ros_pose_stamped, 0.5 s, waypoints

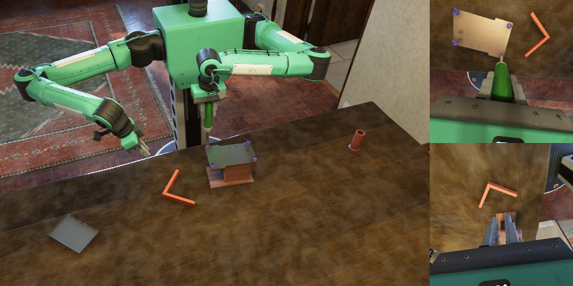R 455 -336 224, 4 42 -90, -100 9 0, 14. L 423 -95 301, -1 0 -100, -9 -100 0, 29. Camera 1303 -425 1096, -65 27 -71, 36 93 2
right_pose: {position: {x: 0.4548, y: -0.3358, z: 0.2241}, orientation: {x: -0.659, y: 0.720, z: 0.147, w: 0.161}}
right_gripper: {position: 0.0138}
left_pose: {position: {x: 0.4232, y: -0.0954, z: 0.3005}, orientation: {x: -0.999, y: 0.044, z: 0.004, w: 0.001}}
left_gripper: {position: 0.0291}

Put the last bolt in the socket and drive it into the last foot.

right_pose: {position: {x: 0.4549, y: -0.3357, z: 0.2240}, orientation: {x: -0.659, y: 0.720, z: 0.147, w: 0.161}}
left_pose: {position: {x: 0.4201, y: -0.0939, z: 0.3007}, orientation: {x: -0.999, y: 0.044, z: 0.003, w: -0.001}}
left_gripper: {position: 0.0011}
